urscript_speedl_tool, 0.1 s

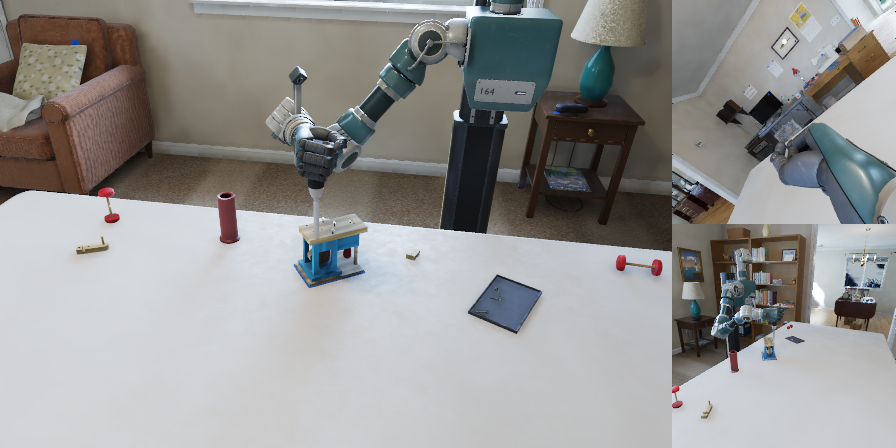R 30 368 843, 87 8 -49, -49 -4 -87, 0, tips 36 65 102, 21 41 66, 5 39 66, -10 34 66, -22 30 63. Base. Camera 662, 1 51 86, 100 -1 0

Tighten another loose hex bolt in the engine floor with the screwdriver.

speedl(in_tool([0.000, 0.000, 0.000, 0.00, 0.00, 0.00]), a=5)
rq_move(255)
set_thumb([0.000, 0.000, 0.000])
set_index([0.000, 0.000, 0.000])
set_middle([0.000, 0.000, 0.000])
set_ring([0.000, 0.000, 0.000])
set_little([0.000, 0.000, 0.000])
set_base([0.000, 0.000, 0.00])
